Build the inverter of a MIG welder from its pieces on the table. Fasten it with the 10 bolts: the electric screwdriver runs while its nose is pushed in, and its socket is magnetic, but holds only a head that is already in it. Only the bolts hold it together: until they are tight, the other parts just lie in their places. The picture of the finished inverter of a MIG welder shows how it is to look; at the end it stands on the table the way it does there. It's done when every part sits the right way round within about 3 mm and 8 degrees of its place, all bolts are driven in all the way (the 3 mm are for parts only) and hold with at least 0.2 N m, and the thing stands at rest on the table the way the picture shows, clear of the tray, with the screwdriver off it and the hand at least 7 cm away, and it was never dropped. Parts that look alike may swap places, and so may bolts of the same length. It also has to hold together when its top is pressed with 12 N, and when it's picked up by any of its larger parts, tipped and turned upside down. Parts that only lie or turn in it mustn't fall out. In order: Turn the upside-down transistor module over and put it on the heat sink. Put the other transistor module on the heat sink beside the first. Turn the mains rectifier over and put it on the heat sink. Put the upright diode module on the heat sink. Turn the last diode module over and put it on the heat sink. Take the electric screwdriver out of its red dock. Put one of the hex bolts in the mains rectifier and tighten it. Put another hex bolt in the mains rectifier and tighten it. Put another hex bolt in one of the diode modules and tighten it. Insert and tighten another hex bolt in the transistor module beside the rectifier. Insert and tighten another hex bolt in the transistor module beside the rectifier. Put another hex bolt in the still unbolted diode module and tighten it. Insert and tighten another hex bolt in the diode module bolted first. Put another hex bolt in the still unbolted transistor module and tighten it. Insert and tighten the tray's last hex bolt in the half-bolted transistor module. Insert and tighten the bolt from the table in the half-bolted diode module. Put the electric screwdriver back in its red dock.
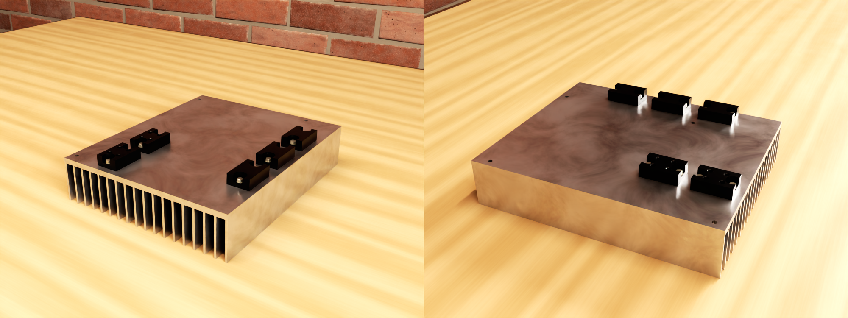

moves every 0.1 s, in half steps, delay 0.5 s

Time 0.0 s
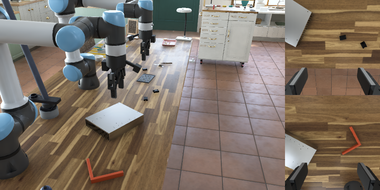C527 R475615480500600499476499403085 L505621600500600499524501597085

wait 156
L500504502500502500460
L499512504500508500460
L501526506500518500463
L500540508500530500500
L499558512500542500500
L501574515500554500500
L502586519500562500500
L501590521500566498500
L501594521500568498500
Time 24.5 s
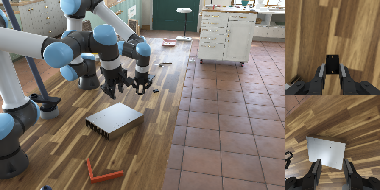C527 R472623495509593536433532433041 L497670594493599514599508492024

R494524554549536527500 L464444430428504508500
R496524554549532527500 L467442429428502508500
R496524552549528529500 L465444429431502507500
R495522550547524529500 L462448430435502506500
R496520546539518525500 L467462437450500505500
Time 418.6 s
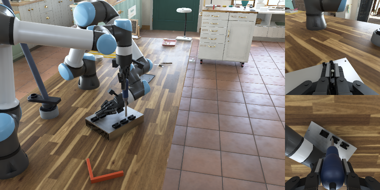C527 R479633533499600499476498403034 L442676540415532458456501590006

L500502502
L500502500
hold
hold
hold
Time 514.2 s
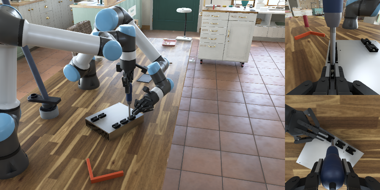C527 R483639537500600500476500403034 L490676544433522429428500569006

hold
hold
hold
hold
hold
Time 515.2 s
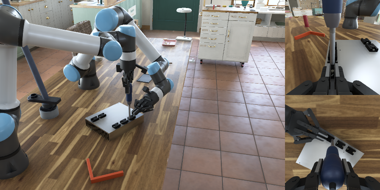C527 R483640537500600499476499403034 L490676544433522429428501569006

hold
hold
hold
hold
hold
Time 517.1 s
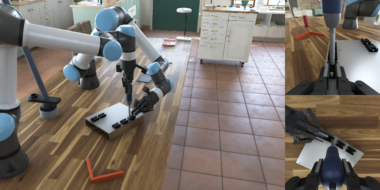C527 R483640537500600499476499403034 L490676544433522429427500569010

R523468515 L498482526511500488500
R529482519 L482480533519502480500
R529492519 L463480539529502472500
R520502513 L446480541537500463500
R509508504 L435484543542500458500
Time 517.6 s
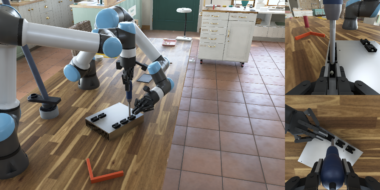C527 R483635538500600499476499403034 L490675545433522429427500569010

R502508500 L428484545545502455500
L430486548545502455500
L430484548547502453500
R500498500 L432486546547500453500
L435486543545502455500
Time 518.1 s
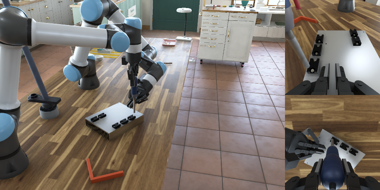C527 R490633542499600499476499403034 L481670555442554439428501570010

L437486541542502460500
L445486537537502465500
L455490529531502472500
L465494521523502481500
L477496513515500487500
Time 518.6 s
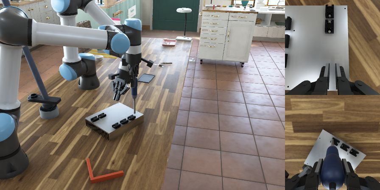C527 R490634542500600500476499403034 L463667568473592470429502570010

L488498506508500494500
hold
hold
hold
hold
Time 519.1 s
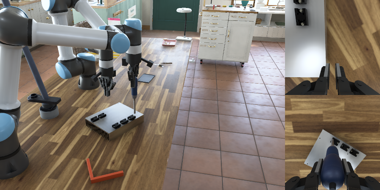C527 R490634542500600500476499403034 L450664575498600496430501571010

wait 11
R496502501
R489508504
R491510504
R497508503
R500508502
R500508500
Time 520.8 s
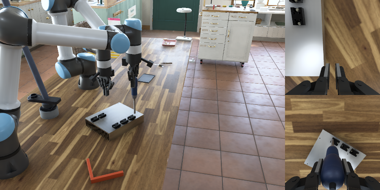C527 R490634542500600500476499403034 L450664576500600499430501571010

R500506500
R500504498
hold
R498502500
R498504500
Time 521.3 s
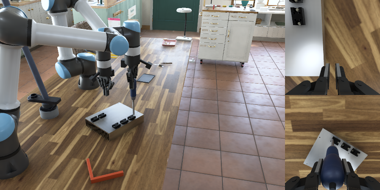C527 R488636543500600499476499403034 L450664576500600499430501571010

R500506500
hold
R500508500
R500508500
R500510500
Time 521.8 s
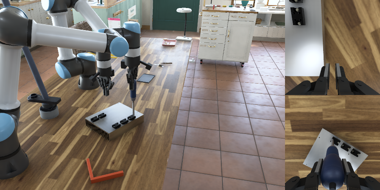C527 R488637543500600500476500403034 L450664576500600499430501571010

hold
hold
R500508502
hold
hold
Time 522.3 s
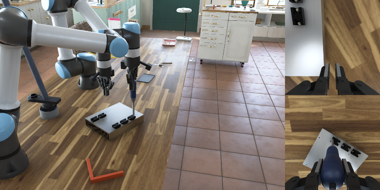C527 R488638543500600499476499403034 L450664576500600499430501571010

hold
hold
hold
hold
hold
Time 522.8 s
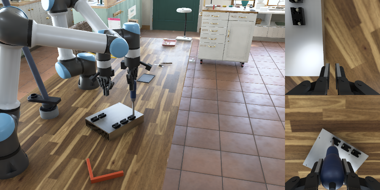C527 R488638543500600499476499403034 L450664576500600499430501571010

hold
hold
R498508498
R498510498
hold
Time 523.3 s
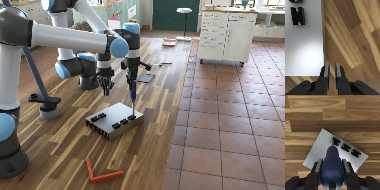C527 R488639543500600499476499403034 L450664576500600499430501571010

hold
hold
hold
hold
R500508500
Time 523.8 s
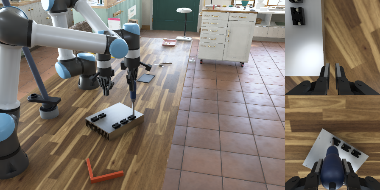C527 R488639543500600500476500403034 L450664576500600499430501571010

hold
hold
R498508500
hold
hold
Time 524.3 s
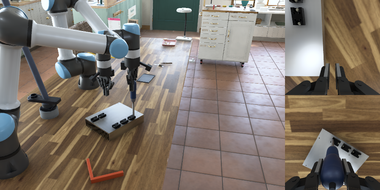C527 R488639543500600500476500403034 L450664576500600499430501571010

R500508500
R500508502
hold
hold
R498508500
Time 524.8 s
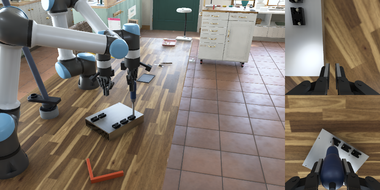C527 R488639543500600500476500403034 L450664576500600499430501571010

hold
R500508500
hold
R500508500
hold
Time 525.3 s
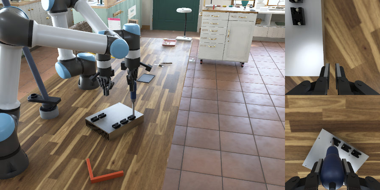C527 R488639543500600499476499403034 L450664576500600499430501571010

hold
hold
hold
hold
hold
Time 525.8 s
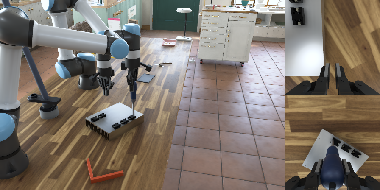C527 R488640543500600499476499403034 L450664576500600499430501571010

hold
R500506502500502500500
hold
hold
hold
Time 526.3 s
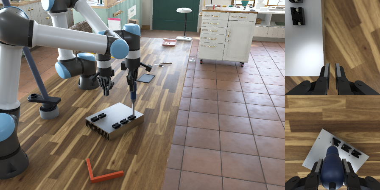C527 R488640543500600499476499403034 L450664576500600499430501571010

hold
hold
hold
hold
hold
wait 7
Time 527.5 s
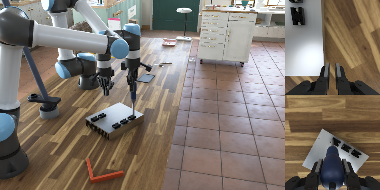C527 R488640543500600499476499403034 L450664576500600499430501571010

hold
hold
hold
hold
hold
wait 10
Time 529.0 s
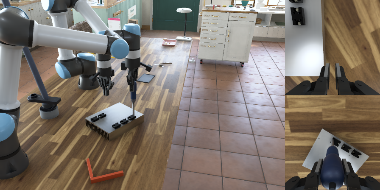C527 R488640543500600499476499403034 L450664576500600499430501571010

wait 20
R498502500 L499502496
R498496498 L496504489
R498486498 L491506475
R497474495 L489508459
R491466484 L485508441500500502500
R487470466 L482508424497500503500
R477478446 L479508411
R467478429 L477512403495500503500
R458480415 L476514398
